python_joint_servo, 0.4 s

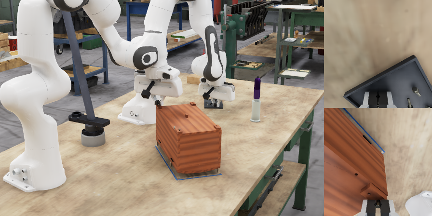R joints -8 6 73 141 -9 33 -199, 266 90 193, 2 8 -100, -100 -1 -2, 6. L joints -55 20 0 156 1 4 23, 274 676 16, 0 0 -100, -98 18 0, 2. Camera 1131 -1455 757, -46 83 -32, 88 48 -1
right.servo_j([-0.142, 0.106, 1.270, 2.455, -0.155, 0.583, -3.473])
right.gripper.move(0.006)
left.servo_j([-0.962, 0.357, -0.008, 2.719, 0.026, 0.067, 0.396])
left.gripper.move(0.002)

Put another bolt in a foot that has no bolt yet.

right.servo_j([-0.069, 0.093, 1.202, 2.455, -0.170, 0.581, -3.169])
right.gripper.move(0.000)
left.servo_j([-0.965, 0.329, -0.007, 2.728, 0.015, 0.087, 0.378])
left.gripper.move(0.000)
